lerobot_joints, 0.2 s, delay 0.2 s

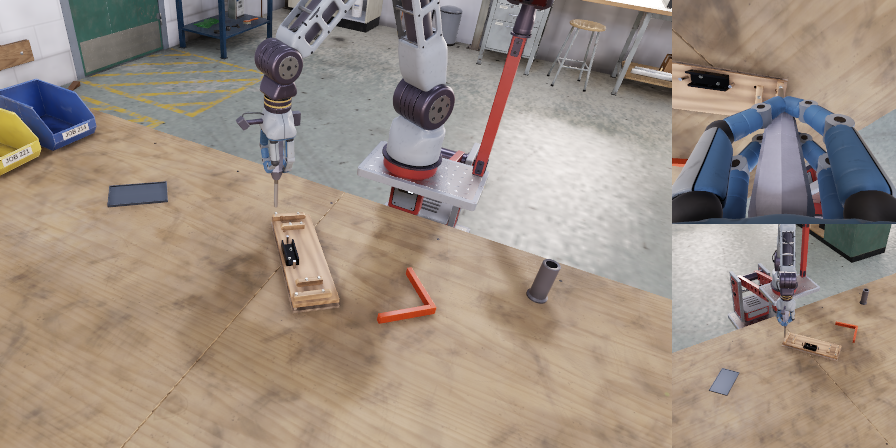R joints 30 16 118 -2 47 102, 691 -230 179, -3 -2 -100, -64 -76 3, 0, tips 20 -5 142, 18 5 146, -18 2 145, -18 -7 147. Torso joints 349. Base. Camera 1562 265 764, -75 -28 -59, -42 91 9
{"j1.pos": 29.7, "j2.pos": 16.5, "j3.pos": 117.8, "j4.pos": -2.3, "j5.pos": 46.6, "j6.pos": 102.1, "grip.pos": 0, "thumb_x.pos": 20.2, "thumb_y.pos": -4.6, "thumb_z.pos": 142.2, "index_x.pos": 18.4, "index_y.pos": 4.5, "index_z.pos": 146.1, "middle_x.pos": -18.4, "middle_y.pos": 2.3, "middle_z.pos": 145.4, "ring_x.pos": -18.4, "ring_y.pos": -7.4, "ring_z.pos": 146.5, "t1.pos": 348.6, "forward.pos": 0.0, "left.pos": 0.0, "turn_left.pos": 0.0}

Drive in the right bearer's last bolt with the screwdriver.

{"j1.pos": 30.0, "j2.pos": 17.4, "j3.pos": 118.7, "j4.pos": -1.6, "j5.pos": 44.5, "j6.pos": 101.3, "grip.pos": 0, "thumb_x.pos": 18.4, "thumb_y.pos": 12.9, "thumb_z.pos": 131.0, "index_x.pos": 18.4, "index_y.pos": -31.3, "index_z.pos": 119.0, "middle_x.pos": -18.4, "middle_y.pos": -33.2, "middle_z.pos": 117.7, "ring_x.pos": -18.4, "ring_y.pos": 31.5, "ring_z.pos": 119.0, "t1.pos": 348.6, "forward.pos": 0.0, "left.pos": -0.1, "turn_left.pos": 0.0}
